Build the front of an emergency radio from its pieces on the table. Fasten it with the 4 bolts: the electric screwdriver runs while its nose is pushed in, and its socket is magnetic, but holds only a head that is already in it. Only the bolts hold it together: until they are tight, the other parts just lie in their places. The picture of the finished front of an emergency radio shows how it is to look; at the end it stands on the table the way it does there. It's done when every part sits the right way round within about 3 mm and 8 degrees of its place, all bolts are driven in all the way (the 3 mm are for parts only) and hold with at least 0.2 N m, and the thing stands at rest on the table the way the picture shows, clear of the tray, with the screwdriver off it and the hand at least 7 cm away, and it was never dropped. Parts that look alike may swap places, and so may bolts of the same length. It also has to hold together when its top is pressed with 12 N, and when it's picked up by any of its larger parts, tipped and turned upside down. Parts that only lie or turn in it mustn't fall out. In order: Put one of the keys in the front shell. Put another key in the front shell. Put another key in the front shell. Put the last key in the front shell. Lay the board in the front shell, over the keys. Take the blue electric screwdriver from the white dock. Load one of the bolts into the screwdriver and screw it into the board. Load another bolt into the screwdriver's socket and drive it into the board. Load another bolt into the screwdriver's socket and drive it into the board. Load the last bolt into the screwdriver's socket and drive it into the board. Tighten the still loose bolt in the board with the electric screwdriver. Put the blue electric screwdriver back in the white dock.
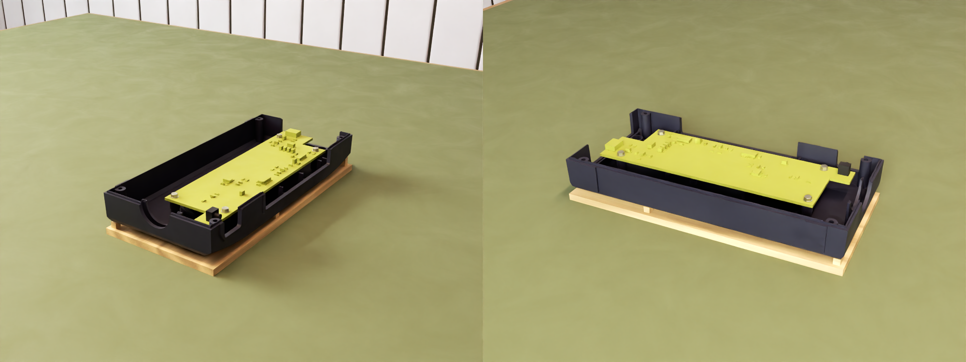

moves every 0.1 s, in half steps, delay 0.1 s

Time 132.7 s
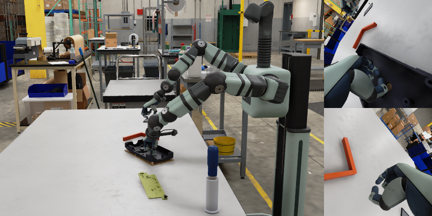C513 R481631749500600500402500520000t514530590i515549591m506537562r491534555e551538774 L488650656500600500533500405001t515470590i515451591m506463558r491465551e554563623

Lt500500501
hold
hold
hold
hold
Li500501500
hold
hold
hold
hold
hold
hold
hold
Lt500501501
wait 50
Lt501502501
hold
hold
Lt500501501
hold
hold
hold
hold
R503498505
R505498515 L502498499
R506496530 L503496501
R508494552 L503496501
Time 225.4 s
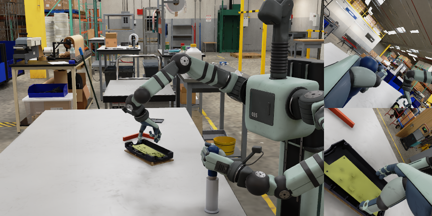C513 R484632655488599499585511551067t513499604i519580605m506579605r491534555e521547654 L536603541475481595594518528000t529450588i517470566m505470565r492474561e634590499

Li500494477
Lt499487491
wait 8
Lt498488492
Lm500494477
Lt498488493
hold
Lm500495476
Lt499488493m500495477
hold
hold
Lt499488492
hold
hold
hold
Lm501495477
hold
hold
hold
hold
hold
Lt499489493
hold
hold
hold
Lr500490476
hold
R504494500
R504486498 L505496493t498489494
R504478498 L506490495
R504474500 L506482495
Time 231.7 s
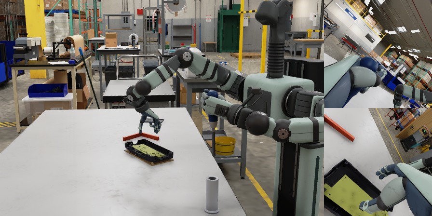C513 R484625669487599499585511551067t513499604i519580605m506579605r491534555e523542665 L536563555473483595594517529000t529448588i516470566m505471564r493475560e643577511

B476443500
B474440501
B474439501
Li500494477 B473438500
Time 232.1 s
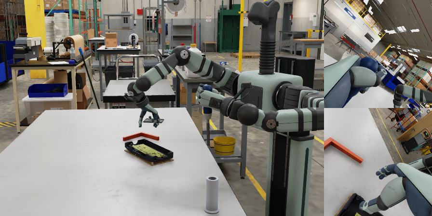C513 R482625700487599499585511551067t513499604i519580605m506579605r491534555e521542698 L535562585473483595594517530000t529448588i516470566m504471564r493475560e642577544

B474440500
B475443500
B478448500
B481455500
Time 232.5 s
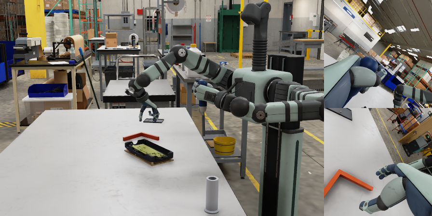C513 R481625724488599498585512551067t513499604i519580605m506579605r491534555e520542718 L533562610473483595594517530000t529448588i516470566m504471564r493475560e641577565

B484463500
R503498496 B488472500
B492481500
B496491500
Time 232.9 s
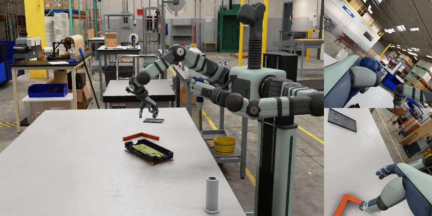C513 R480625740488599498585512551067t513499604i519580605m506579605r491534555e519543736 L532562626473483595594517530000t529448588i516470566m504471564r493475560e640577583

hold
hold
hold
hold
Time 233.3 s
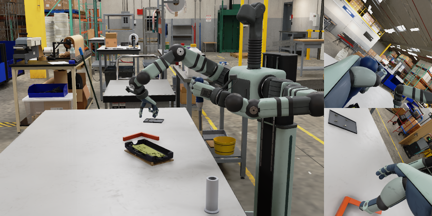C513 R480625741488599499585511551067t513499604i519580605m506579605r491534555e519543739 L532563626473483595594517530000t529448588i516470566m504471564r493475560e640577586

Lm501494477
Li501494477
hold
hold
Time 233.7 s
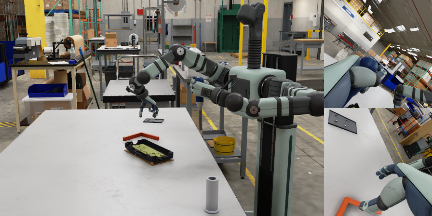C513 R480625741487599499585511551067t513499604i519580605m506579605r491534555e519542739 L532562627473483595594517530000t529448588i517470566m505471564r493475560e640577586

Lt498489493
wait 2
Rt500500501m500499500 Li500494477
Rt500498501i499502501m499490499
Rt500494500i496506500m498468485
Rt500492499i494508499m499461469 Lm500494477
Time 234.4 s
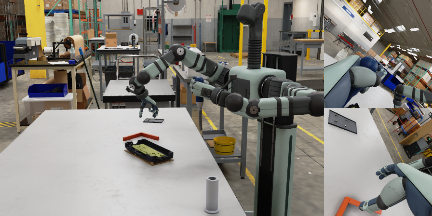C513 R480625741487599499585511551067t513499605i519580605m505577605r491534555e519542739 L532562627473483595594517530000t530448588i517470566m505471564r493475560e640577586

Rt500492498m501471463
Rt500495499i497503499m501486474
hold
Rm500498494 Li499493477
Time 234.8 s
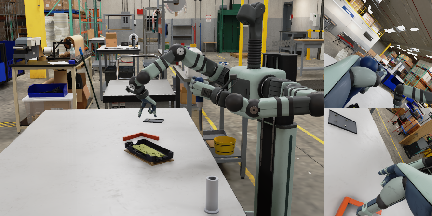C513 R480625741487599499585511551060t513490603i514588604m505538569r491534555e519542739 L532562627473483595594517530000t530448588i517470566m505471564r493475560e640577586

hold
hold
hold
R503498505t500502501i500498501
R504496513t500505501i500495501
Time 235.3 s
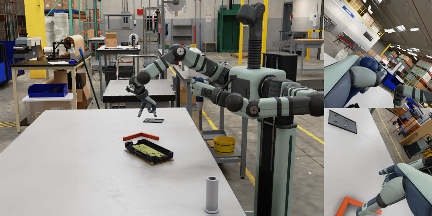C513 R480625741487599499585511551060t513489603i513589604m505536563r491534555e519542739 L532562627473483595594517530000t529448588i516470566m504471564r493475560e640577586

R507494528499498498500t500508501i499492500
R510492553501496497500t500510497i499490495 Li500494477
R515490575501494497500t500510494i500490491
R517492590500492496500i500490488
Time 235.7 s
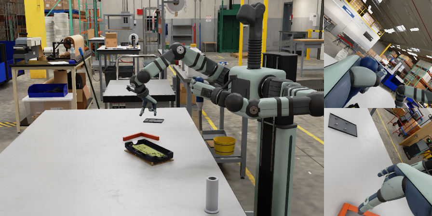C513 R481624747489599499584510552049t512496604i513579604m505536563r491534555e520540743 L532563627473483595594517530000t529448588i516470566m504471564r493475560e640577586

R516496597502492495500i500491491
R518502600502492495500i501491494
R519506602502492495500t498495492i501490498
R519508602502492495500t499499488i501491500 Lr500489477
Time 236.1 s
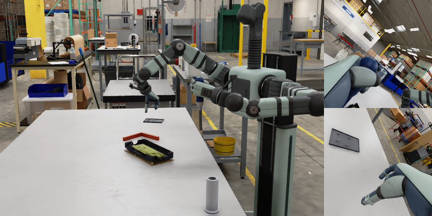C513 R484623767492600499582507557031t514507605i513567592m505536563r491534555e521537754 L532562627473483595594517530000t529448588i516470566m504471564r493475560e640577586

R519510602502492495500t499505490i501490500
R518516600502492495500t501509493i501495500
R517520599502492495500t501511496i501495500
R514522589502494495500t501511499
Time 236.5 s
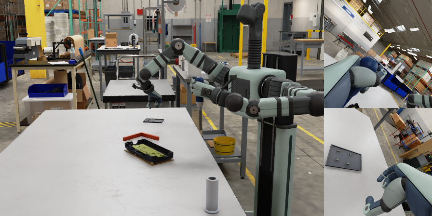C513 R488626789497600499578503562024t513510592i514556592m505536563r491534555e521537764 L532562627473483595594517530000t529448588i516470566m504471564r493475560e640577586

R515520575503494496500t501510500 Li501494477
R510516553501496497500t501509500
R509510531t500501500i500498499m500501499
R505504515500498500500t500499499i501495498m500500498r500500499 Lt499489493
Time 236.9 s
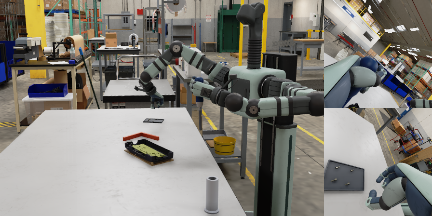C513 R491630804500600500576500565010t514522591i515554592m505536563r491534555e520540770 L532562627473483595594517530000t530448588i517470566m504471564r493475560e640577586

Rt500501498i501493497m500500497r500500497
Rt500504498i501493497
Rt500505498i500496498m500500497 Li500494477
Rt500504499i500499500m500500497r500500498
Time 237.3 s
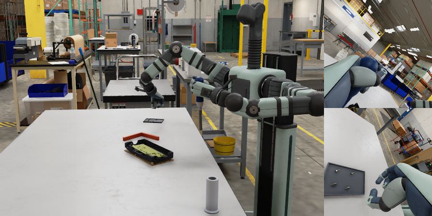C513 R491631806500600500575500566005t514524589i516547589m505536560r491534553e520541771 L532562627473483595594517530000t530448587i517470566m505471564r493475560e640577586

Rt501501501i499507503m500500502r500500503 Lr499489476
Rm500501503
Rt500499502 Li499493477
Rm500500502
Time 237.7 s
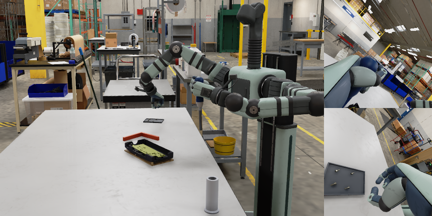C513 R491631806500600500575500566004t515527589i515551591m505536560r492534554e520541771 L532562627473483595594517530000t530448587i517470566m505471564r493475560e640577586

hold
hold
hold
hold
Lm501494477
hold
hold
hold
hold
Li500494477
hold
hold
hold
hold
Lm500494477
hold
hold
hold
hold
hold
hold
hold
hold
hold
Lt498489494
hold
hold
hold
hold
hold
Lt498488492
Lr499489477
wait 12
Li501494477
hold
hold
hold
hold
Li500494477
hold
hold
hold
Li499493477
hold
hold
hold
hold
hold
hold
hold
hold
Li500494477
hold
hold
hold
hold
hold
hold
hold
hold
hold
hold
hold
Lt498488492
hold
hold
hold
hold
hold
Li501494477
hold
hold
R501500502500496500500
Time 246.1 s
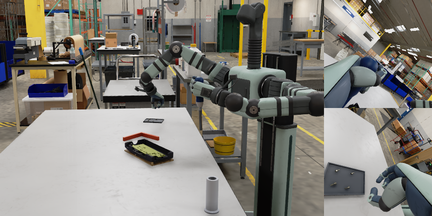C513 R491631806500600500575500566006t514526591i515553592m505536562r491534555e520541771 L532562627473483595594517530000t530448587i517470566m505471564r493475560e640577586

R498500505500492500500
R495502507502484499500 Li500494477
R492506506502474499500 Lt498489493
R490508507500466500500 Lm501494477
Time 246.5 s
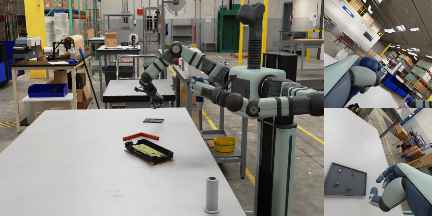C513 R490631807501600501569499573006t514526591i515553592m505536562r491534555e520541771 L532562627473483595594517530000t530448587i517470566m505471564r493475560e640577586

R489510510500464500500
R487510511503462501500 Lr500488477
R487510509503462501500 Li499493477
R487510509500462500500
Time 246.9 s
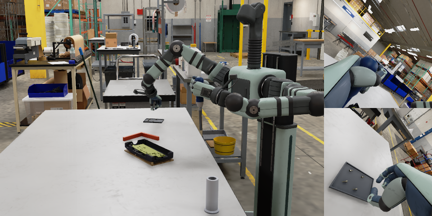C513 R487634809501600502546498589006t514526591i515553592m505536562r491534555e521539770 L532562627473483595594517530000t530448587i517470566m505471564r493475560e640577586

R487512509500462500500
R487514511503462501500
R489514510503462501500
R488512508500462500500
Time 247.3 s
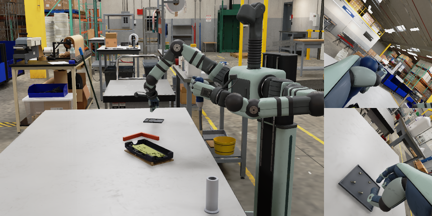C513 R484637811501600503520497598006t514526591i515553592m505536562r491534555e521538770 L532562627473483595594517530000t530448587i516470566m505471564r493475560e640577586

R487512509500462500500
R487514511503462501500 Lm500494477
R487516511503462501500
R489514510501466502500 Lr499489477
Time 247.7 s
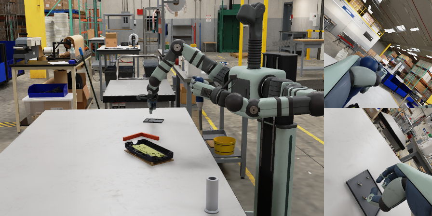C513 R481640813500600504491496599006t514526591i515553592m505536562r491534555e522538772 L532562627473483595594517530000t530448587i516470566m505471564r493475560e640577586

R490512507500470500500 Li500494477
R494508505500478500500
R497504504501486502500
hold
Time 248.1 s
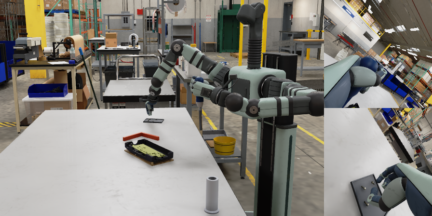C513 R479642814499600504471495596006t514526591i515553592m505536562r491534555e523538774 L532562627473483595594517530000t530448587i516470566m505471564r493475560e640577586

R501500502500498500500
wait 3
R502498499
hold
hold
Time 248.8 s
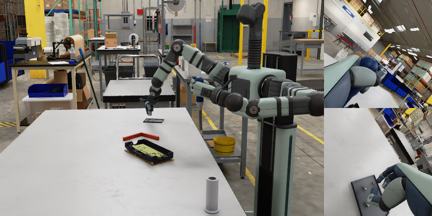C513 R478642814499600505470495595006t514526591i515553592m505536562r491534555e523538774 L532562627473483595594517530000t530448587i516470566m505471564r493475560e640577586

hold
hold
hold
Lr499489477
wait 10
Li501494477
hold
R501500502
R501506502500498500500
R500514500
R496524497501496502500 Li500493477
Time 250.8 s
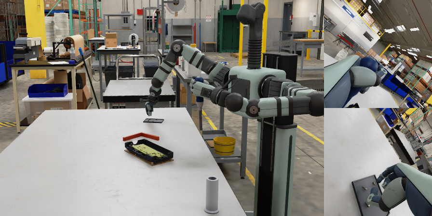C513 R478643814499600505469495595006t514526591i515553592m505536562r491534555e522539774 L532562627473483595594517530000t530448587i517470566m505471564r493476560e640577586

R495528498501496502500
R497528499500496500500
R499526498
R499520498
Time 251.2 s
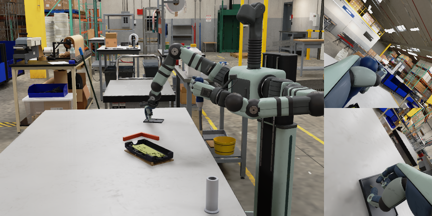C513 R477649814498600505466495594006t514526591i515553592m505536562r491534555e520543774 L532562627473483595594517530000t530448587i517470566m505471564r493476560e640577586

R500512500t500503500i500498500
R501506502t500506500i500495500
R503506501 Li499493477
Ri500495500
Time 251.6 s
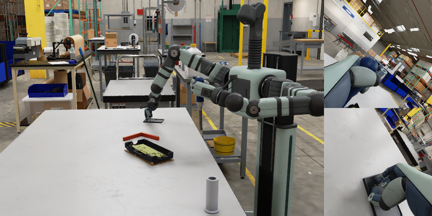C513 R477651813498600505466495594001t514530590i515550592m505536562r491534555e518546774 L532562627473483595594517530000t530448587i517470566m505471564r493476560e640577586

Ri501495500 Lt499489493
Rt501502500i501495500
Rt501503500i501495499
hold
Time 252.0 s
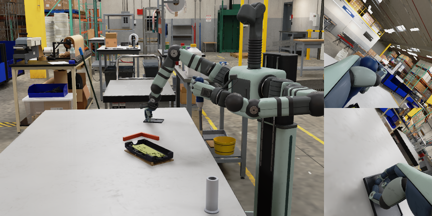C513 R477652813498600505466495594000t514532590i516545592m505536562r491534555e518546774 L532563627473483595594517530000t531448587i516470566m505471564r493476560e640577586

Rt501499500i499500500
R503502501t501501499i500498499m500500499r500500499
R503498501m500500498r500500498 Li500494477
R504494503m500500497 Lt498489493
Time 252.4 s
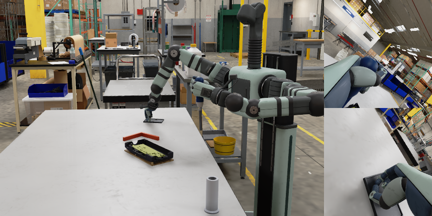C513 R477652813498600505466495594000t514533590i516544591m505536562r491534555e518546774 L532563627473483595594517530000t531448587i516470566m505471564r493476560e640577586

R503492505503500501500t500502499r500500498
R504492509504500503500m500500498r500500498
R505494511504500503500m500501498
R504498509503500501500r500501498
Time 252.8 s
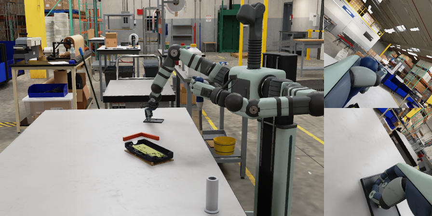C513 R477651815497600506466493594000t515533590i516544592m505536559r491534552e519545774 L532562627473483595594517530000t530448587i516470566m505471564r493476560e640577586

R504500507503500501500
R502500504503500501500
hold
hold
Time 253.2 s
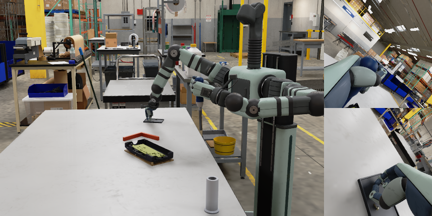C513 R478651816497600508466491594000t515533590i516544592m505537557r491535551e519545774 L532562627473483595594517530000t530448587i516470566m505471564r493476560e640577586

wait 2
Rt500503499i501497498
Ri501496498m500500499r500500499
R500502500m500500498
R500504500r500500498 Lt497489494
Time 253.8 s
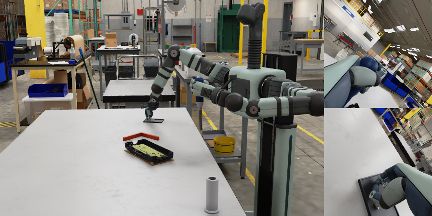C513 R478651816497600508466491594000t515533590i516544592m505537557r491535551e518545774 L532562627473483595594517530000t530448587i516470566m505471564r493476560e640577586

R501506502t500504498m500500498
R501506502r500501499
R501506502t500503498i500497498 Lt498489493i501494477
Rt500501500i500499500r500500501
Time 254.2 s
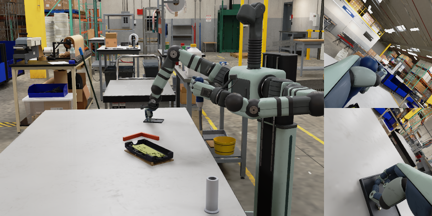C513 R477652816497600509466491594000t514533590i516543592m505537555r491535549e518547774 L532562627473483595594517530000t530449588i516470566m505471564r493475560e640577586

Rt500500501i500500501m500500501
Rt500499501i500501501
Rt500498500i500502500
hold
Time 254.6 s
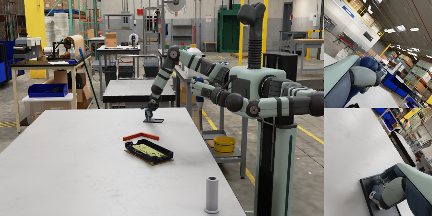C513 R477652816497600509466491594000t514532590i516543592m505537555r491535550e518547774 L532562627473483595594517530000t530448588i517470566m505471564r493476560e640577586

Rt501497500i500503500 Li500493477
Rt501496501i500504501
hold
Rt500496502
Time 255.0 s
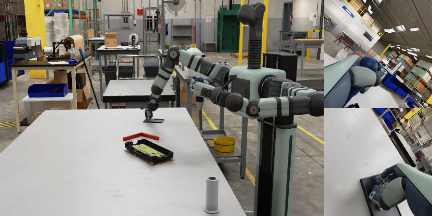C513 R477652816497600508466491594000t514531589i516545591m505537556r491535550e518547774 L532562627473483595594517530000t530448588i517470566m505471564r493476560e640577586

Rt500499502i499500501m500499507r500499506 Lt498489492
Rt500503502i500496501
Rr500499505 Li500493477
Rt500504501i500496500
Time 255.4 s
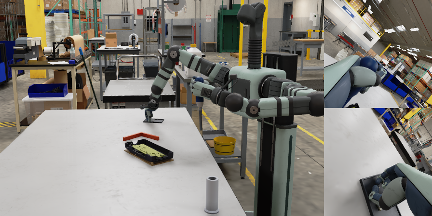C513 R477652816497600508466491594000t515532590i516545592m505536562r492534555e518547774 L532562627473483595594517530000t530448587i517470566m505471564r493476560e640577586

Rt500499500i499500500
Rt500501499i500498499m500500499r500500499 Lt498490494
Rt501503498i501496498m500500497r500500497
R501502502
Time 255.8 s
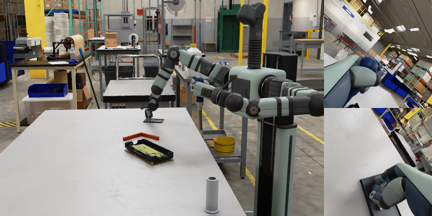C513 R477652816497600509466491594000t514533590i516544591m505536562r492534555e518547774 L532562627473483595594517530000t530448587i517470566m505471564r493476560e640577586

R503500501m500500497 Li499493477
R503496501m500500497r500500498
R503492501r500500498
R501488502i500497498m500500497r500500498
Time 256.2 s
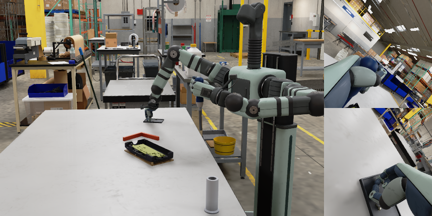C513 R477651816497600508466491594000t515533590i516543592m505536558r492534552e518546774 L532563627473483595594517530000t530448587i516470566m505471564r493475560e640577586

R501486502r500500498 Lt499490494
R503488501m500500498r500501498
R502490499m500501498 Li500494477
hold
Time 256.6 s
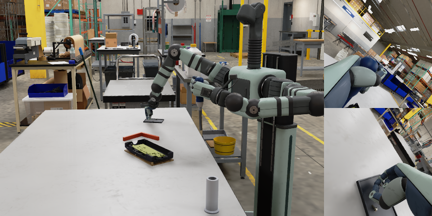C513 R477649816497600508466491594000t515533590i516543592m505536556r492534550e519544774 L532562627473483595594517530000t530448587i516470566m505471564r493475560e640577586

R501498502r500501499
hold
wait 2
R503498501t500504498i501496497
R503496501t501508496i502493495
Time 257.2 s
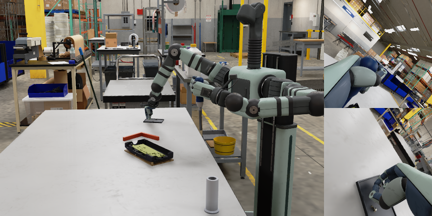C513 R477649816497600508466491594000t515533590i516543592m505537554r492536548e519544774 L532562627473483595594517530000t530448587i516470566m505471564r493476560e640577586

R503492501t501509495i502491494m500500499r500500499
R501488502t501510495 Li500494477
R501486502 Lt498489494
R501490502r500501499
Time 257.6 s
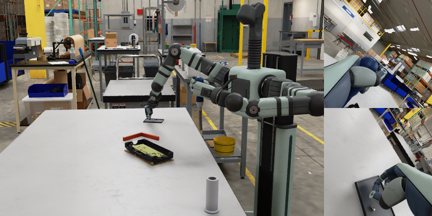C513 R477647816497600508466491594000t515533590i516543592m505537554r492536548e520543774 L532562627473483595594517530000t530448587i516470566m505471564r493476560e640577586

Lr500488477
R503498501i502490493m500501499
hold
hold
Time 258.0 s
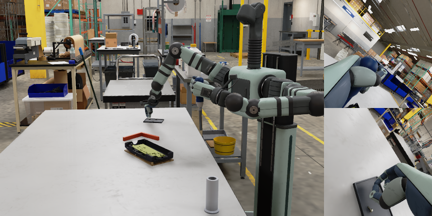C513 R477646816497600508466491594000t515533590i516543592m505538553r491537547e520542774 L532562627473483595594517530000t530449588i516470566m505471564r493475560e640577586

hold
Lt498488492
hold
hold
hold
hold
Lr499489477
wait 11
Li501494477m501494477
hold
hold
hold
Lr499489477
Li500493477
hold
hold
hold
hold
Li499493477
Lm500494477
hold
hold
hold
